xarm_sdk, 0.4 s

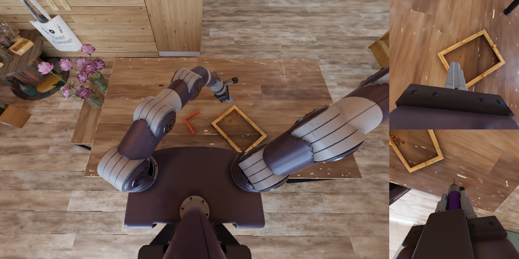R 293 -569 311, 1 1 -100, 50 -86 0, 31. L 503 -214 207, 0 -58 -82, -100 0 0, 0. Base. Head 0 68. Camera 0 -4 986, 37 0 -93, 0 -100 0
right.set_servo_cartesian([292.8, -568.9, 311.4, -179.8, -1.0, 30.2])
right.set_gripper_position(284)
left.set_servo_cartesian([503.2, -214.4, 206.7, 179.9, -35.4, -89.7])
left.set_gripper_position(0)
base.move(0.0, 0.0, 0.0)
head.move(-0.1, 67.9)

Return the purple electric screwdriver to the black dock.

right.set_servo_cartesian([225.2, -632.5, 314.5, -179.9, -0.8, 30.1])
right.set_gripper_position(3)
left.set_servo_cartesian([503.2, -214.2, 206.8, 179.9, -35.4, -89.7])
left.set_gripper_position(1)
